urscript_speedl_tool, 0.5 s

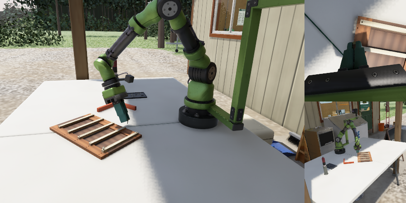R -99 329 745, 36 90 -24, -32 -12 -94, 6. Camera 382, 1 33 94, 100 -2 0

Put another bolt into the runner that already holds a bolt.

speedl(in_tool([0.043, 0.043, 0.044, 0.13, 0.18, 0.22]), a=5)
rq_move(255)
